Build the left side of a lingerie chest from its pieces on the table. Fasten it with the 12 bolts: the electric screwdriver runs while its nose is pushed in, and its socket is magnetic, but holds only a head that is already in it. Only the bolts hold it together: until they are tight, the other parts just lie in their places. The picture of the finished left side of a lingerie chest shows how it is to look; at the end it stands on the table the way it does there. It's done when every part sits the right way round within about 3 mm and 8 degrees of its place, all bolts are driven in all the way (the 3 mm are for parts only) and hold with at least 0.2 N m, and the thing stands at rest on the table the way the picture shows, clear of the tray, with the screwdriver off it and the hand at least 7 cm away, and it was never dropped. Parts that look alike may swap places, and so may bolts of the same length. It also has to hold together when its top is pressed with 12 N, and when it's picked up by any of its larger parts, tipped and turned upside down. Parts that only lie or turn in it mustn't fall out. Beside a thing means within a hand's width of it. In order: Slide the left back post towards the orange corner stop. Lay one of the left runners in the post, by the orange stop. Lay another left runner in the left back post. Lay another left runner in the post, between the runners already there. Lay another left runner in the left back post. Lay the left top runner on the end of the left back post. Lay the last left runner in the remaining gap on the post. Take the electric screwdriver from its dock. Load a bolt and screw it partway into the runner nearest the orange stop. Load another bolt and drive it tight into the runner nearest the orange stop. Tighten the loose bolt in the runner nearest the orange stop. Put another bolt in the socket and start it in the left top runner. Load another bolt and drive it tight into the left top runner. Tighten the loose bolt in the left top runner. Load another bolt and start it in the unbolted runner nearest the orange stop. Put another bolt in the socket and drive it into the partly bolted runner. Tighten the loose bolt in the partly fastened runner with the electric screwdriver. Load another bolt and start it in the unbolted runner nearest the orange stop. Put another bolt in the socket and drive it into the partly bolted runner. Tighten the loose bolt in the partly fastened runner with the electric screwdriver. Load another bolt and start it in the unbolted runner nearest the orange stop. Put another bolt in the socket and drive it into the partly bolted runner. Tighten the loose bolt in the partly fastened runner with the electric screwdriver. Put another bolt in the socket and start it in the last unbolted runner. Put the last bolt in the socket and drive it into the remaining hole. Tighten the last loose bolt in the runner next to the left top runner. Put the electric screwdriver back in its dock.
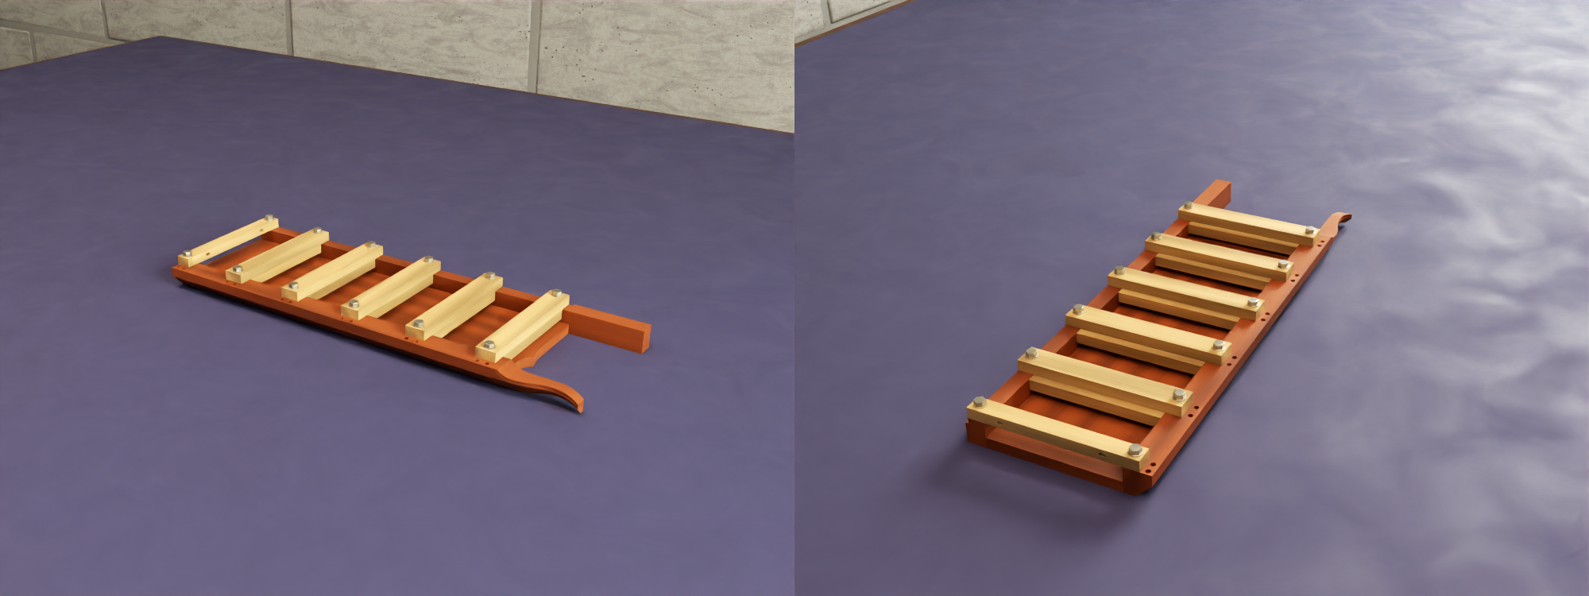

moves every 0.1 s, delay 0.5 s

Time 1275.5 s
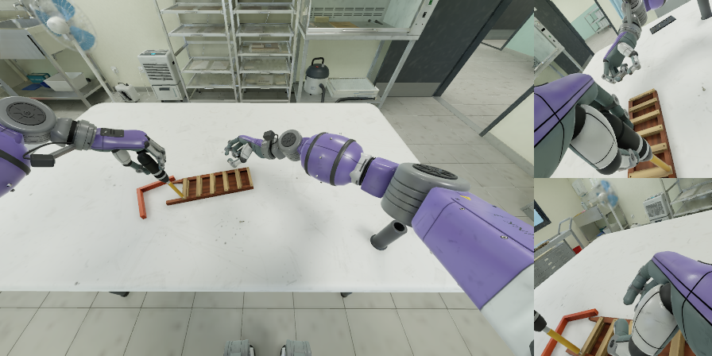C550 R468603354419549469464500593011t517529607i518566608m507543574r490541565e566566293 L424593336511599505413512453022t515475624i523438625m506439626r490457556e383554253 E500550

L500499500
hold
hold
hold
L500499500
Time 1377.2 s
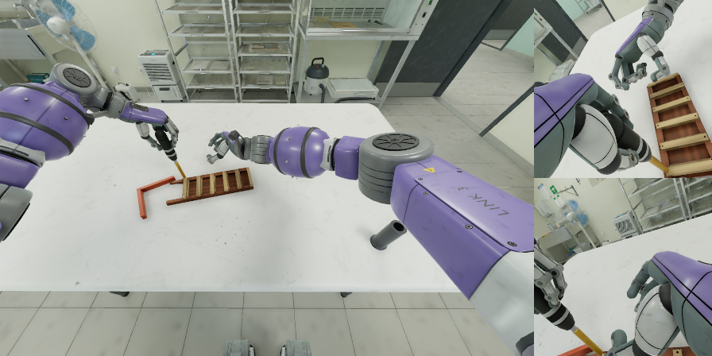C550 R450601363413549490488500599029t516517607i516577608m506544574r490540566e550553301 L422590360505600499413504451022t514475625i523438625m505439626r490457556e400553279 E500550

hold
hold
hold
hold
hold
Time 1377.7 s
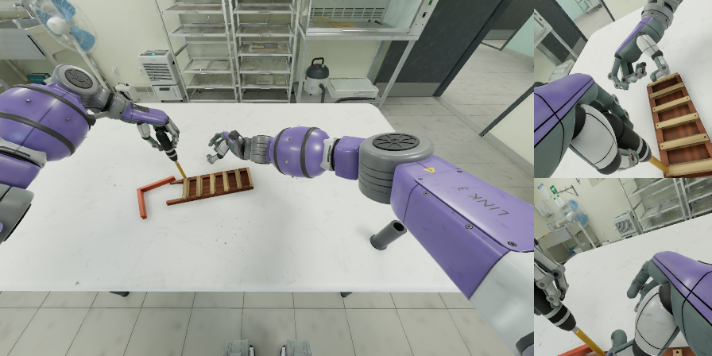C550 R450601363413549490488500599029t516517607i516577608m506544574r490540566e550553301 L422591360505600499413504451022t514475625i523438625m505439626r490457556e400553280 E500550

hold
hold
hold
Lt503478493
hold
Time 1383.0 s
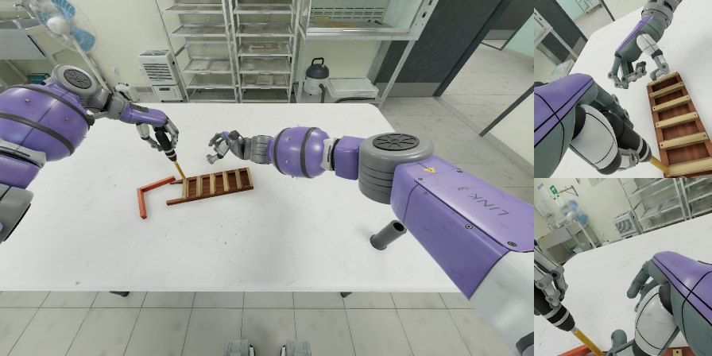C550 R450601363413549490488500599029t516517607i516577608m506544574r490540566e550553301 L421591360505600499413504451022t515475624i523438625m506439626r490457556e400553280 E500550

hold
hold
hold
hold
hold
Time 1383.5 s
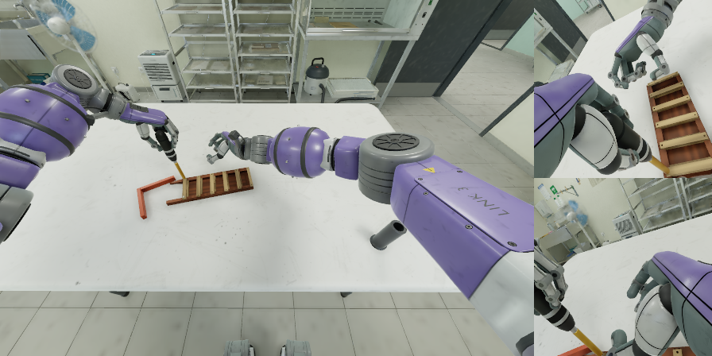C550 R450601363413549490488500599029t516517607i516577608m506544574r490540566e550553301 L421591360505600499413504451022t515475624i523438625m506439626r490457556e400553280 E500550

hold
hold
hold
hold
hold
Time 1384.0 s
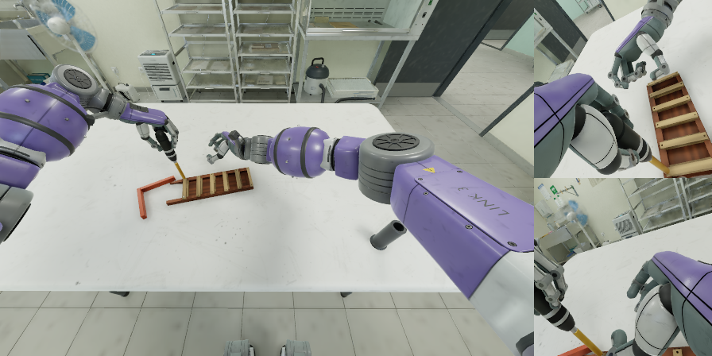C550 R450601363413549490488500599029t516517607i516577608m506544574r490540566e550553301 L421591360505600499413504451022t515475624i523438625m506439626r490457556e400553280 E500550

hold
hold
hold
hold
hold
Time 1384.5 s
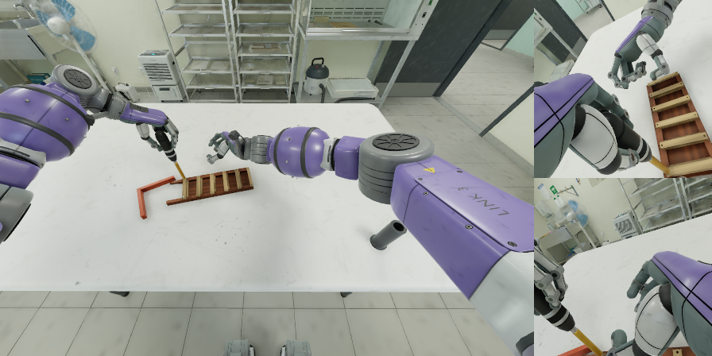C550 R450601363413549490488500599029t516517607i516577608m506544574r490540566e550553301 L421591360505600499413504451022t515475624i523438625m506439626r490457556e400553280 E500550

hold
hold
hold
L500500500
L500498500
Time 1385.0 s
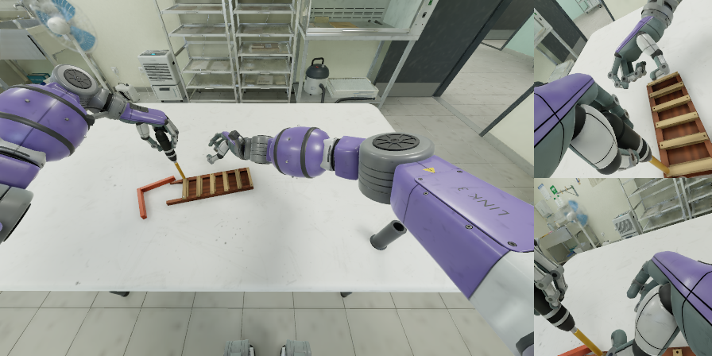C550 R450601363413549490488500599029t516517607i516577608m506544574r490540566e550553301 L421591360505600499413504451022t515475624i523438625m506439626r490457556e400553280 E500550

L500497500
hold
L500497501
Lt502478494
L501499500
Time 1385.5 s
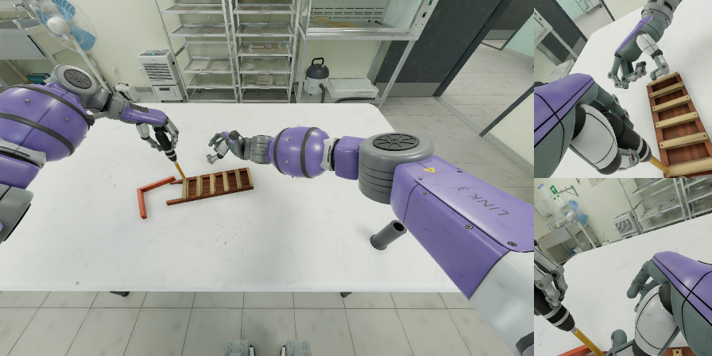C550 R450601363413549490488500599029t516517607i516577608m506544574r490540566e550553301 L421591360505600499413504451022t515475624i523438625m506439626r490457556e400553279 E500550

L501502499
L500503499
hold
L500501500
hold
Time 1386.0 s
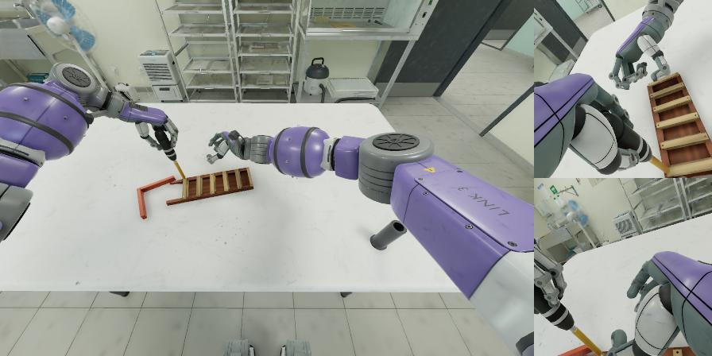C550 R450601363413549490488500599029t516517607i516577608m506544574r490540566e550553301 L421590360505600499413504451022t515475624i523438625m506439626r490457556e400553280 E500550

hold
hold
hold
hold
hold
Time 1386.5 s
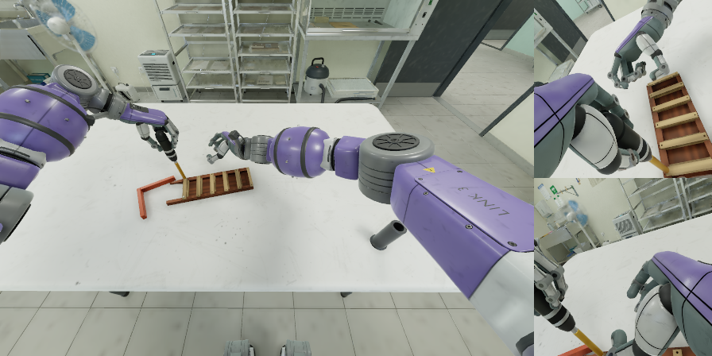C550 R450601363413549490488500599029t516517607i516577608m506544574r490540566e550553301 L422591360505600499413504451022t515475624i523438625m506439626r490457556e400553279 E500550

hold
hold
hold
hold
hold
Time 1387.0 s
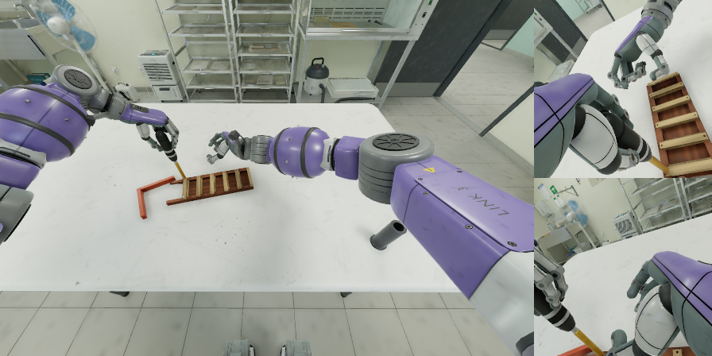C550 R450601363413549490488500599029t516517607i516577608m506544574r490540566e550553301 L422591360505600499413504451022t515475624i523438625m506439626r490457556e400553279 E500550

hold
hold
hold
hold
hold
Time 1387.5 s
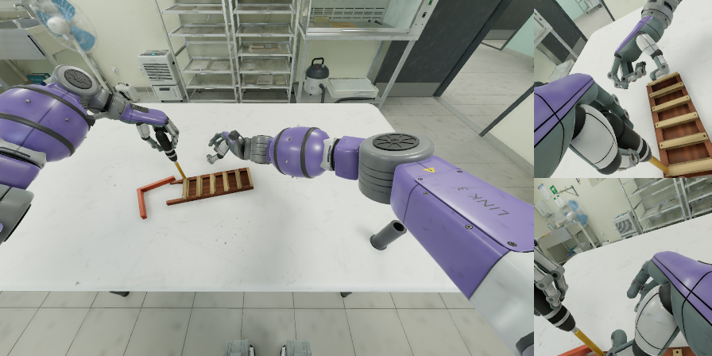C550 R450601363413549490488500599029t516517607i516577608m506544574r490540566e550553301 L422591360505600499413504451022t515475624i523438625m506439626r490457556e400553279 E500550

hold
hold
Lm500511495
hold
hold
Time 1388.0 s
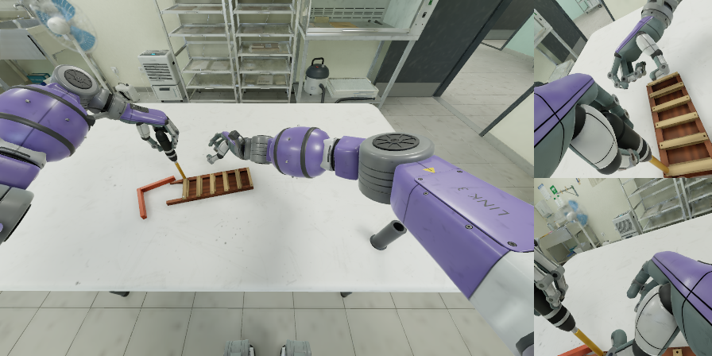C550 R450601363413549490488500599029t516517607i516577608m506544574r490540566e550553301 L422591360505600499413504451022t515475624i523438625m506439626r490457556e400553279 E500550

hold
hold
hold
hold
hold
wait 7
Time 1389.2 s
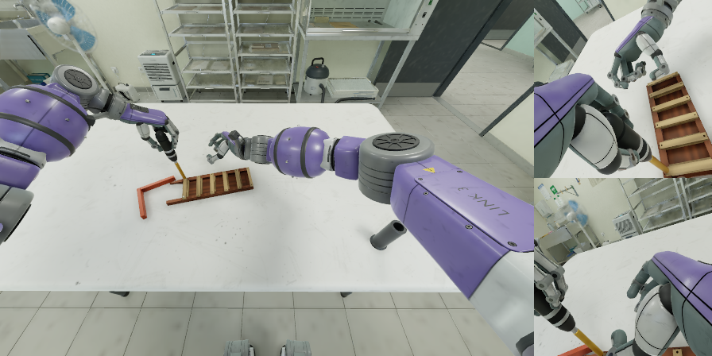C550 R450601363413549490488500599029t516517607i516577608m506544574r490540566e550553301 L422591360505600499413504451022t515475625i523438625m506439626r490457556e400553279 E500550

L500501500
L501503500
hold
L500504500
hold
L500504500
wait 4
L500501500
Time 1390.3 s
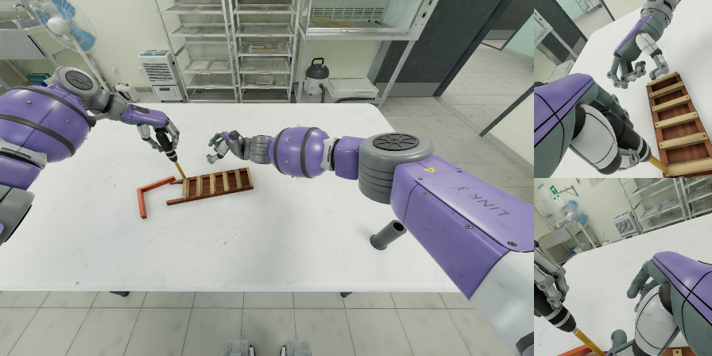C550 R450601363413549490488500599029t516517607i516577608m506544574r490540566e550553301 L422592360505600500413504451022t515475624i523438625m506439626r490457556e400554279 E500550

L500498500
hold
hold
hold
hold
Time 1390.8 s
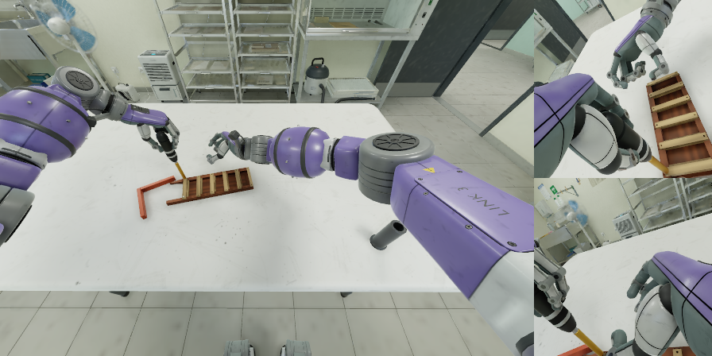C550 R450601363413549490488500599029t516517607i516577608m506544574r490540566e550553301 L422592360505600499413504451022t515475624i524438625m506439626r490457556e400554279 E500550

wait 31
L500501500
L500502500
L500503500
L500504500
L500505500
L500505500
hold
L499504499
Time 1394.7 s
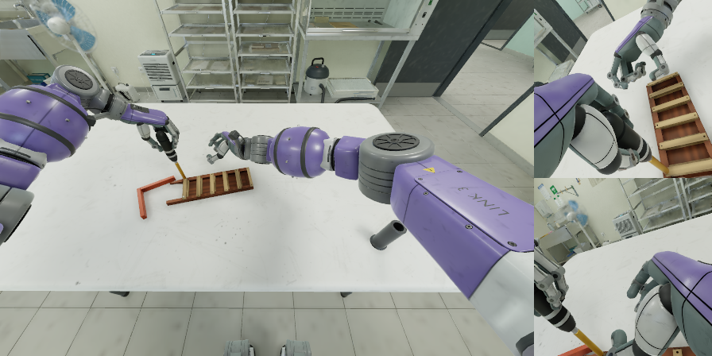C550 R450601363413549490488500599029t516517607i516577608m506544574r490540566e550553301 L422591360505600499413504451022t515475625i523438625m506439626r490457556e400554279 E500550

hold
hold
L500502501i499510496m499510496
L500499501
L500499501
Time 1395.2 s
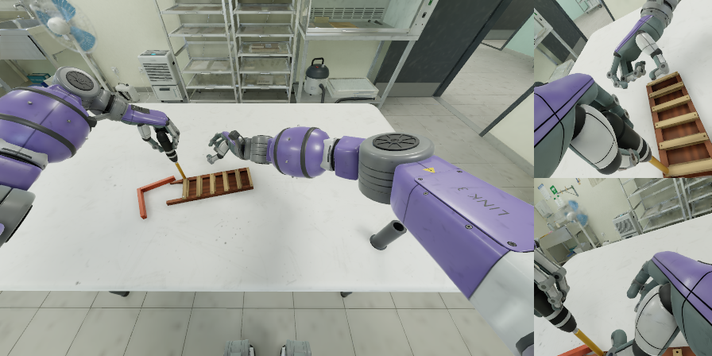C550 R450601363413549490488500599029t516517607i516577608m506544574r490540566e550553301 L422592360505600500413504451022t515475624i524438625m506439625r490457556e400554279 E500550

L500500500i498510497
hold
hold
hold
hold
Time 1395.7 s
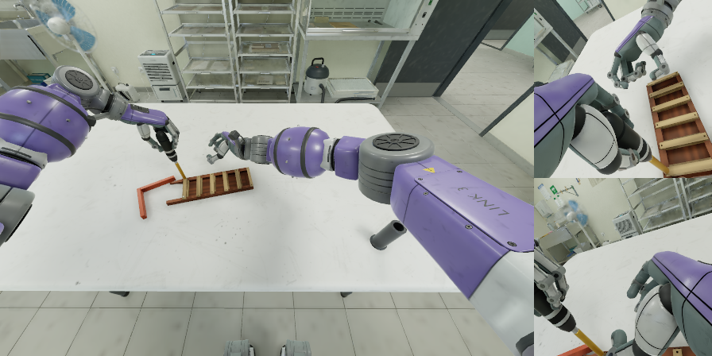C550 R450601363413549490488500599029t516517607i516577608m506544574r490540566e550553301 L422591360505600499413504451022t515475624i524438625m505439626r490457556e400554280 E500550

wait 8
Lt501478494
hold
hold
hold
hold
hold
hold
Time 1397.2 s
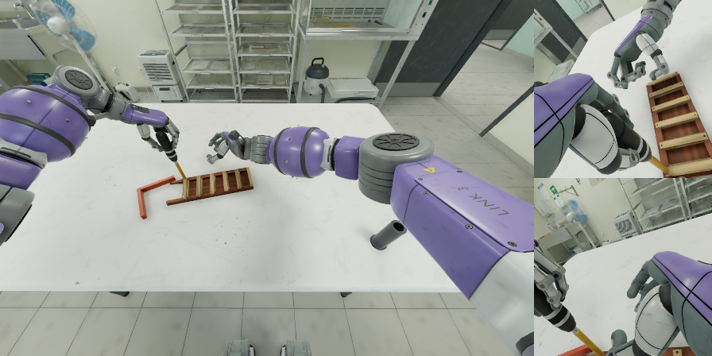C550 R450601363413549490488500599029t516517607i516577608m506544574r490540566e550553301 L422591360505600499413504451022t515475624i524438625m505439626r490457556e400554279 E500550

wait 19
R496500500
R487501498500501500500
R475502497 Lt501479494
R465503496 L500500500
R459502496500501501500
R459503495
R461503494
R467501495
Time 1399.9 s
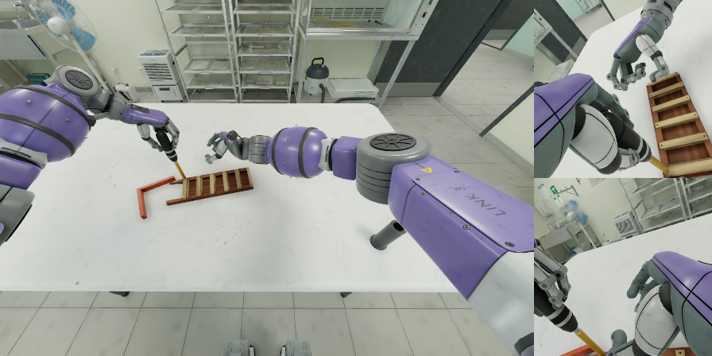C550 R448601363413549490489500599029t516517607i516577608m506544574r490540566e549554301 L422591360505600499413504451022t515475624i524438625m505439626r490457556e400554279 E500550

R474500497t501503500i501496500
R481499499t501504499i501495498r500500499
R486499499t501512497i502488496m500500497r500500497
Rt502518495i503483493
Rt501515496i502487496m500500497r500500497
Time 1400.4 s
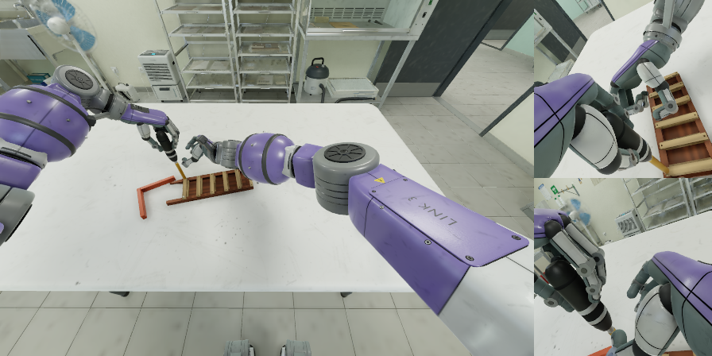C550 R427602360413548491489500599029t516517607i516577608m506544574r490540566e526556296 L422591360505600499413504451022t515475624i524438625m505439626r490457556e400554279 E500550

Rt500493502i499506503m500500503r500500502
Rt500500501i500497501m500500503r500500502 Lt501478494
Rt500508498i501489497m500500499r500501500
Rt501518493i503481491r500500497 Li498511496
Ri503483491r500500497
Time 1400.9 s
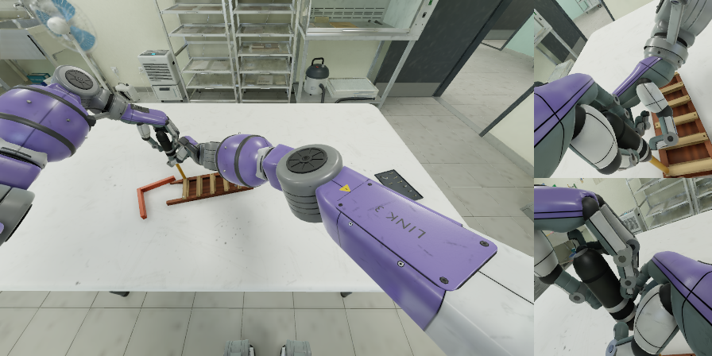C550 R420602360413548491490500599014t517527605i518568605m506544571r490540563e518555294 L422591360505600499413504451022t515475624i524438625m505439626r490457556e400554279 E500550

Rt502519492i504480490m500500497r500500497
Rm500500497r500500497
Rm500500497
Rm500500497r500501497
Rm500500497
